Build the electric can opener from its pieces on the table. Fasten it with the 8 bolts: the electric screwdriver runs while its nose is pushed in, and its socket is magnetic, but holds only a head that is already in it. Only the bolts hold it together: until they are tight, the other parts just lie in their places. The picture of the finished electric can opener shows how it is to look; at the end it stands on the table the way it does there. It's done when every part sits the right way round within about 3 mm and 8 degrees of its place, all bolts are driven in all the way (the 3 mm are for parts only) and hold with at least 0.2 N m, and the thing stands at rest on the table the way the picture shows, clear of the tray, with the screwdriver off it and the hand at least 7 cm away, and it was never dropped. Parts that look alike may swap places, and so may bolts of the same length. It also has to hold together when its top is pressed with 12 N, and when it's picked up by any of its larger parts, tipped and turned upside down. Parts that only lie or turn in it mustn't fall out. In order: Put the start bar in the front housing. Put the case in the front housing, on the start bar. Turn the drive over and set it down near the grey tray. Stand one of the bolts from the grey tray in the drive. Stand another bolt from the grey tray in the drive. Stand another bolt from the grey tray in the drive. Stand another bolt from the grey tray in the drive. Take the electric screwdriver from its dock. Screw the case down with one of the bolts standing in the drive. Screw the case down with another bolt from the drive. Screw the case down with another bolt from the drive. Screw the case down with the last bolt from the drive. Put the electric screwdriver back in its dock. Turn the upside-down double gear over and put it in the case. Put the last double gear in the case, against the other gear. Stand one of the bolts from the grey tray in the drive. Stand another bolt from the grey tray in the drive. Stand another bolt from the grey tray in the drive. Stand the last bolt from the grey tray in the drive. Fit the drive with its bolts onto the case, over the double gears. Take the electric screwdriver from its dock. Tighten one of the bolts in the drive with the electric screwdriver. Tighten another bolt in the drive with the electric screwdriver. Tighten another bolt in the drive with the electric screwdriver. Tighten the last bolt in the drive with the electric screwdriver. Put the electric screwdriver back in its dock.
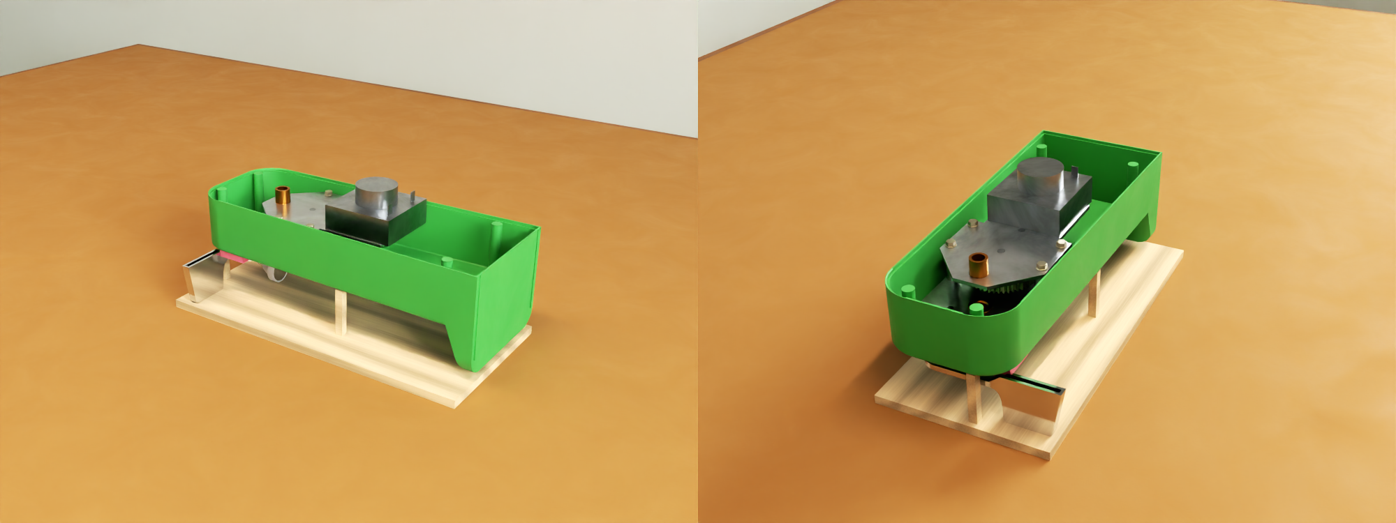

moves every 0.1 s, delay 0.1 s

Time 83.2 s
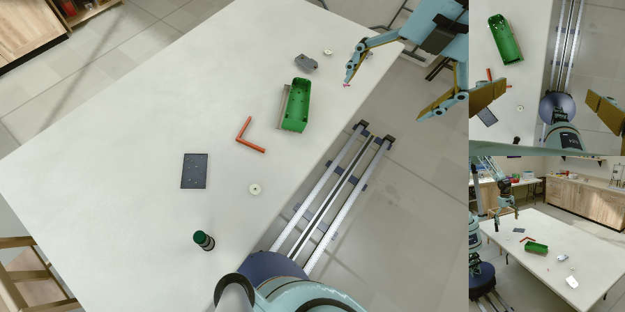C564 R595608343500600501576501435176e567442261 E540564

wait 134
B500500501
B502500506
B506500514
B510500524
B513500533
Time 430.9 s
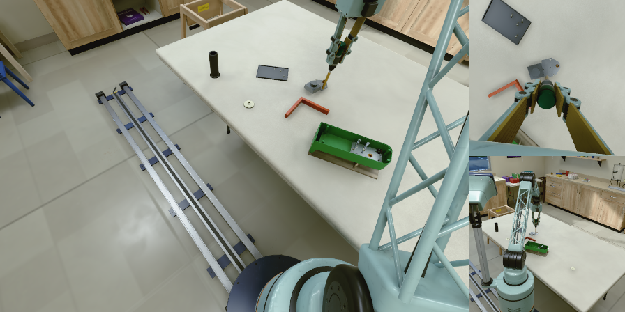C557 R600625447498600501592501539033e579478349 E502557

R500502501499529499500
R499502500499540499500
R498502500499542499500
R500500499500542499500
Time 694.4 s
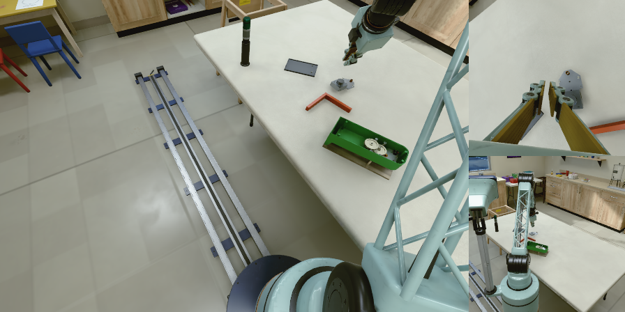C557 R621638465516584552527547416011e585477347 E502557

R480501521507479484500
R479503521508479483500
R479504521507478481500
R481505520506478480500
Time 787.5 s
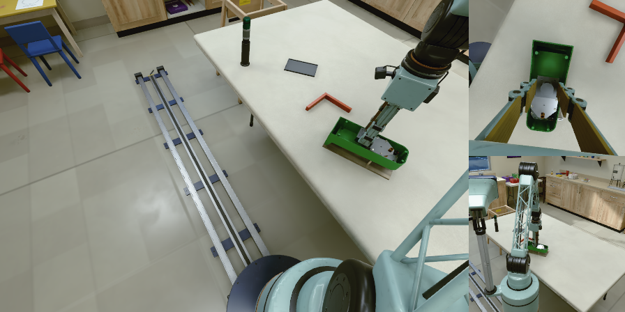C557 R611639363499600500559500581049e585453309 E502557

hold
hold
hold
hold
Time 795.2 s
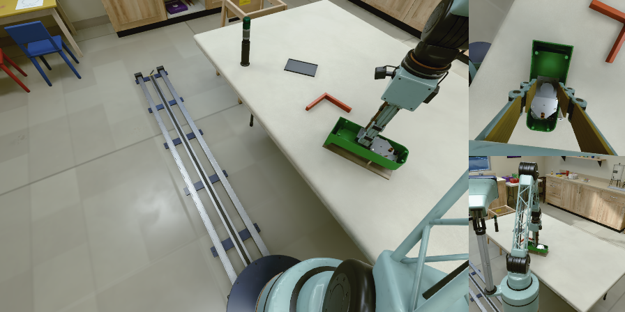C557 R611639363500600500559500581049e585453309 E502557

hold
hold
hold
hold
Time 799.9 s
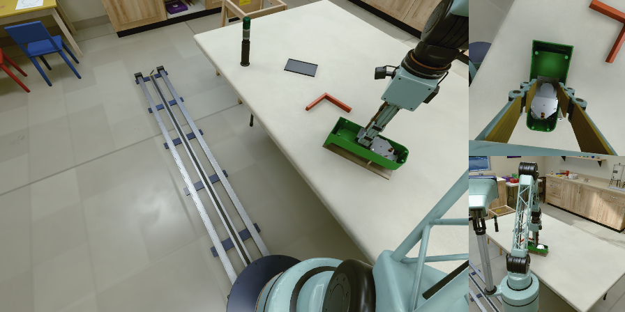C557 R611639363500600500559500581049e585453309 E502557

hold
hold
hold
hold
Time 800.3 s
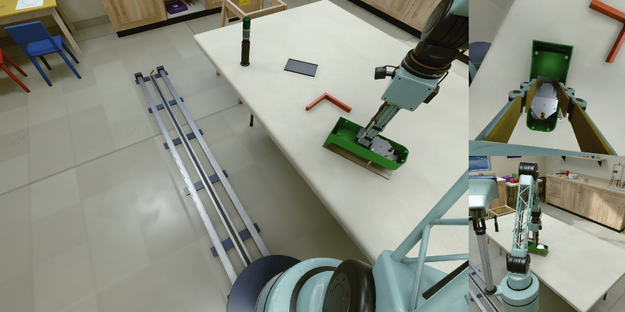C557 R611639363500600500559500581049e585453309 E502557

hold
hold
hold
hold
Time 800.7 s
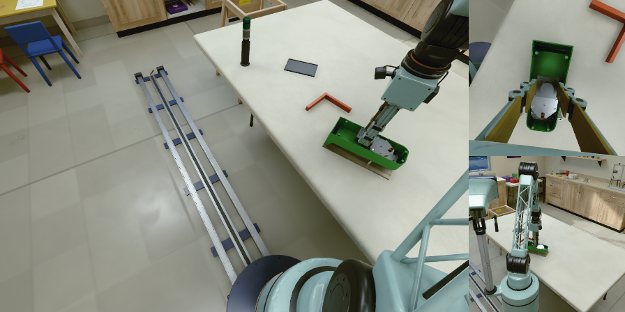C557 R611639363500600500559500581049e585453309 E502557

hold
hold
hold
hold
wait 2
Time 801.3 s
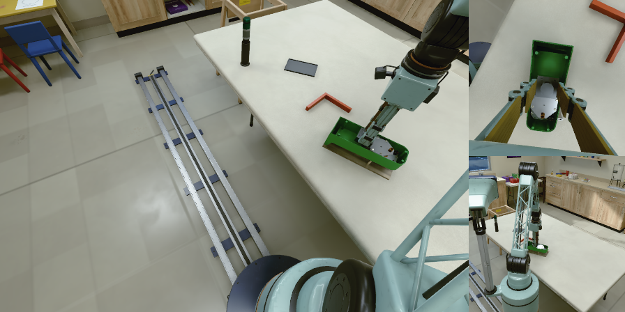C557 R611639363500600500559500581049e585453309 E502557

hold
hold
hold
hold
hold
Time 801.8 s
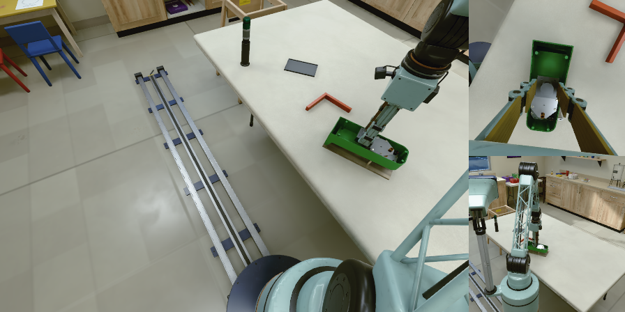C557 R611639363500600500559500581049e585453309 E502557

R500498500
hold
R500498499
hold
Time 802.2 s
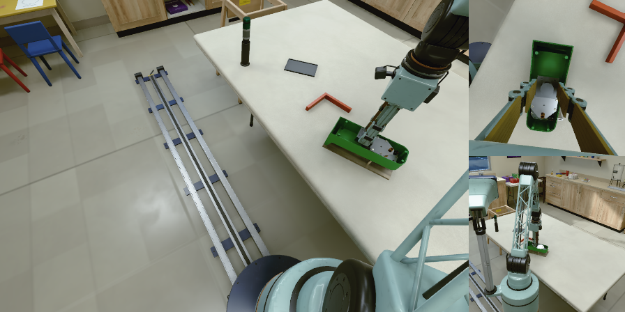C557 R611639363500600500558500581049e585453309 E502557

R500498499
R500498499500500500500
hold
hold
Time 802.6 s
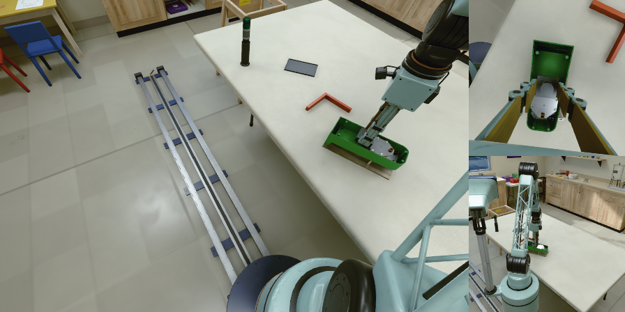C557 R611639363499600501558500581049e585452308 E502557

hold
hold
R500498501
hold
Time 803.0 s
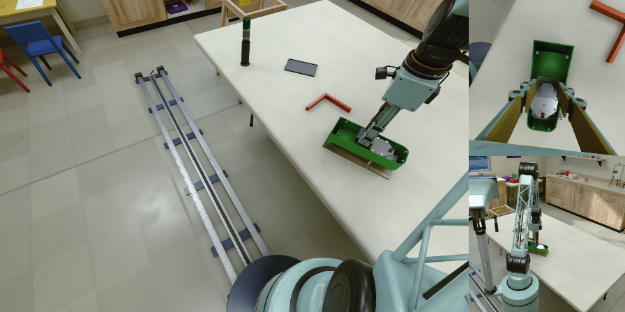C557 R611639363499600500558500581049e585452308 E502557

hold
R501499500
hold
hold
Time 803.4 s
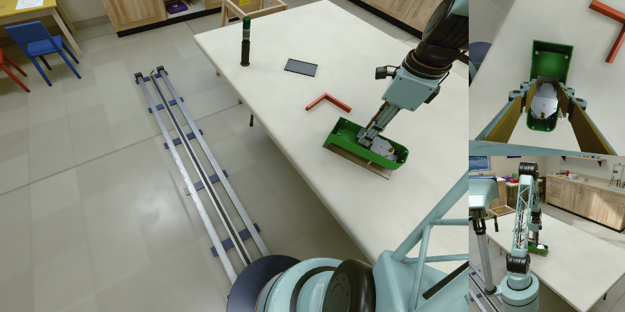C557 R611639363499600500558500581049e586453308 E502557

hold
R500498500
hold
hold
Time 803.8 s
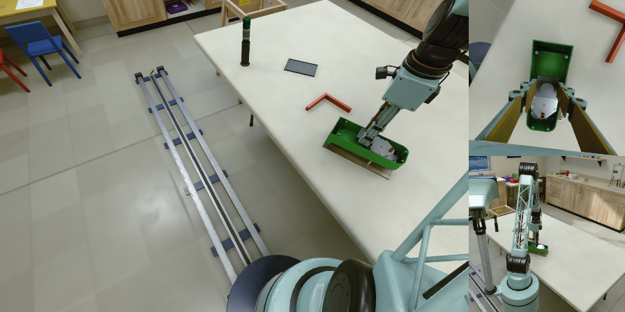C557 R611639363499600500558500581049e585453308 E502557

hold
hold
hold
hold
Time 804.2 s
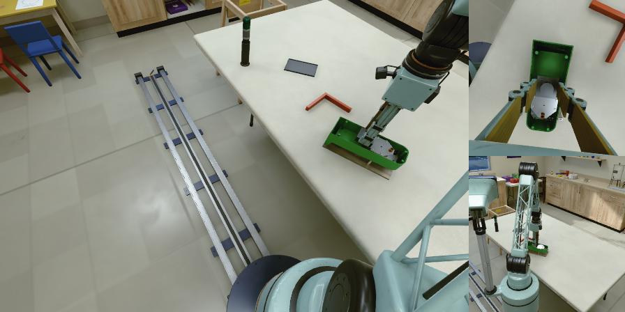C557 R611639363499600500558500581049e585453308 E502557

hold
hold
hold
hold
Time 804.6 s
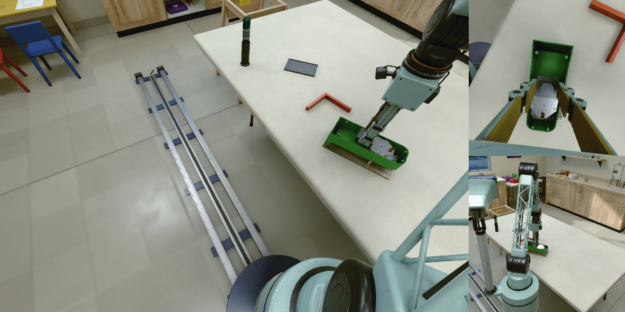C557 R611639363499600500558500581049e585453308 E502557

hold
hold
hold
hold
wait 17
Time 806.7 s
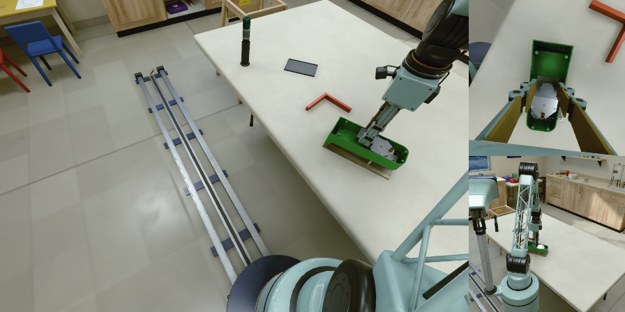C557 R611639363499600500558500581049e585453308 E502557

hold
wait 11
R500499500499500498500
R499500500498500497500
R499500501498500497500
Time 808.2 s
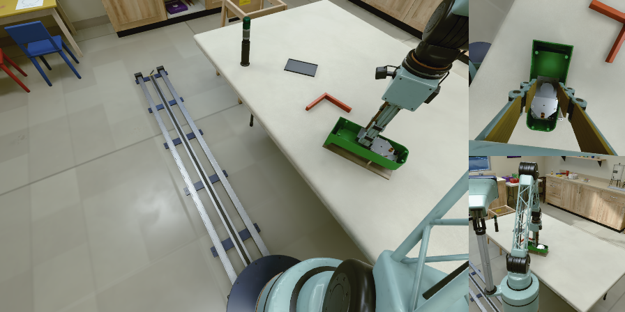C557 R611639363501600500559500581049e585453309 E502557

R499500501499500498500
hold
R500499500500500500500
hold
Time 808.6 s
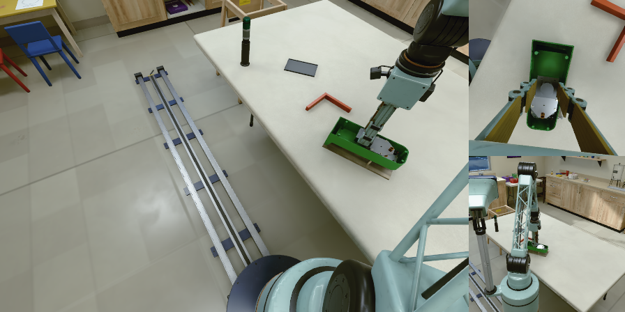C557 R611640364503600498559499581049e584453310 E502557

hold
hold
hold
hold
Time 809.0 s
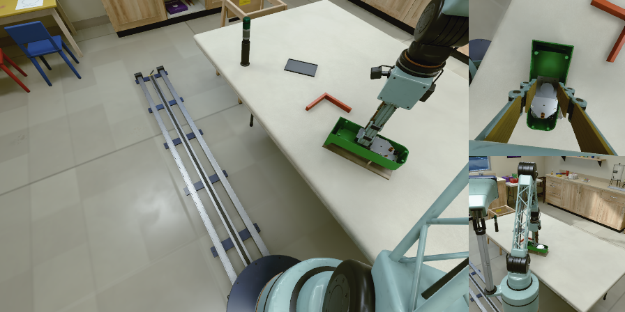C557 R611640364503600498559500581049e584453310 E502557

R500500499
hold
hold
hold
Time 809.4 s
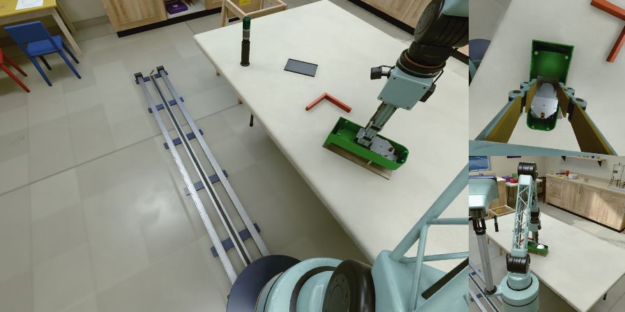C557 R611640363503600499559499581049e584453310 E502557

R500499500500500501500
R500499499
R501499499501500502500
hold
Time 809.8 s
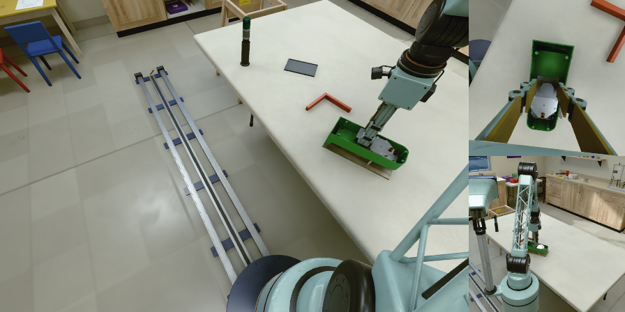C557 R611640363502600499558500581049e585453309 E502557

R501499500501500501500
R500499500501500501500
hold
hold
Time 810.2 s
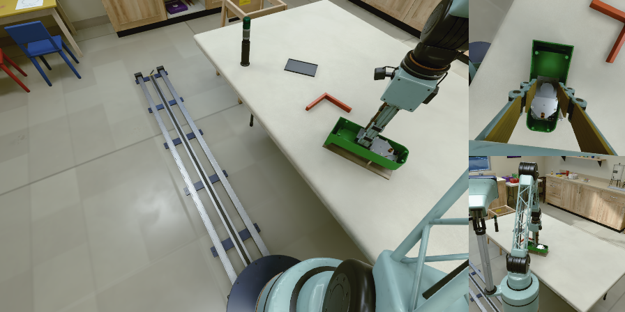C557 R611640363499600501558500581049e586453309 E502557

hold
hold
hold
hold
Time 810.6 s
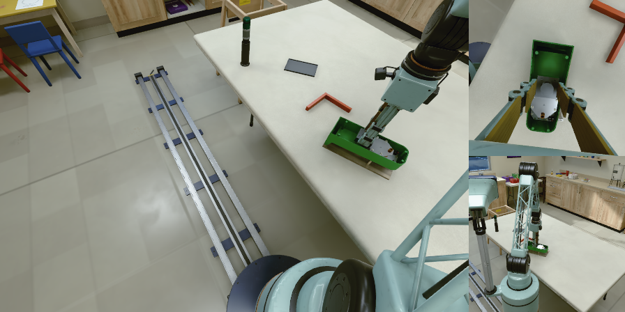C557 R611640363500600500558500581049e586453309 E502557

hold
hold
hold
hold
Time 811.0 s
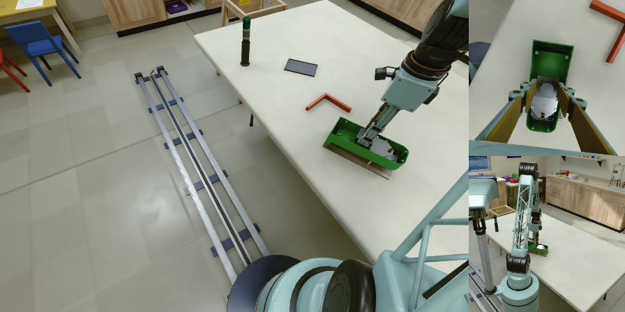C557 R611640363499600501558500581049e586453309 E502557

hold
hold
hold
hold
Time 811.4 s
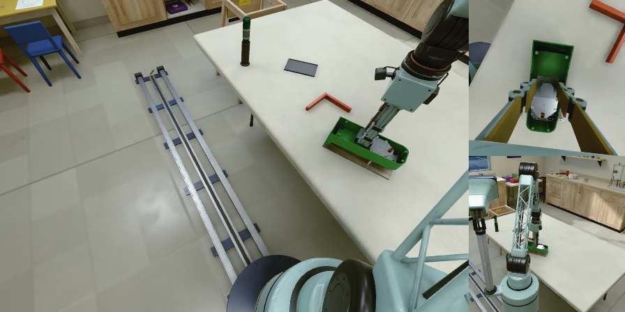C557 R611640363499600501558500581049e586453309 E502557

hold
hold
hold
hold
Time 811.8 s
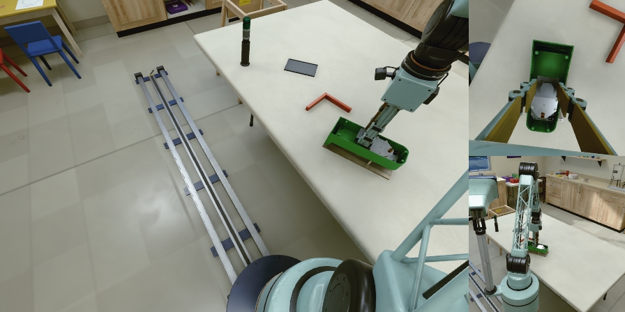C557 R611640363499600501558500581049e586453309 E502557

hold
hold
hold
hold
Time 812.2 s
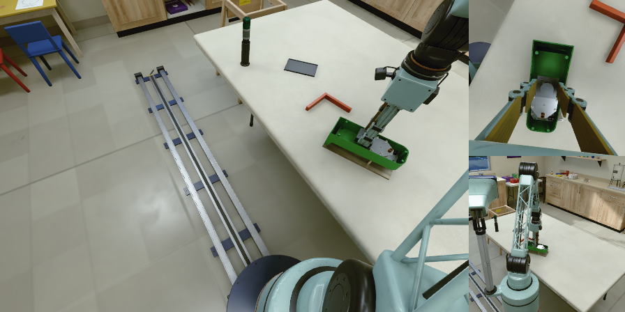C557 R611640363499600501558500581049e586453309 E502557

hold
hold
hold
hold
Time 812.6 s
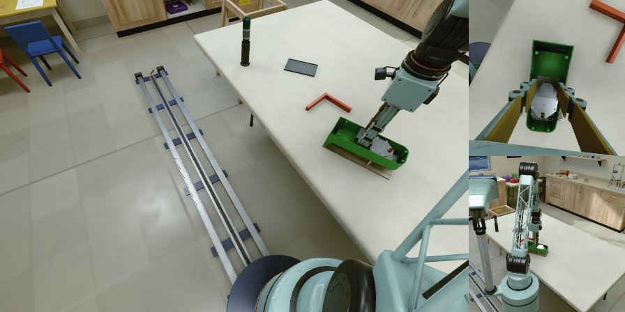C557 R611640363499600501558500581049e586453309 E502557

hold
hold
hold
hold
